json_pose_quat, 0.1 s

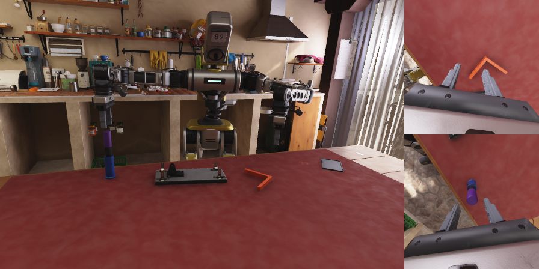R 467 -482 1004, 1 0 -100, 100 -2 1, 55. L 439 260 932, 0 0 -100, 95 -31 0, 51. Base. Camera 1499 -140 1274, -96 6 -29, 5 100 3
{"right": {"position": [0.467, -0.482, 1.004], "rotation": [0.001, 0.713, 0.701, 0.003], "gripper": 0.055}, "left": {"position": [0.439, 0.260, 0.932], "rotation": [0.001, -0.810, -0.586, 0.001], "gripper": 0.051}, "base": [0.000, 0.000, 0.000]}

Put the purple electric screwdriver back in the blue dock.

{"done": true}
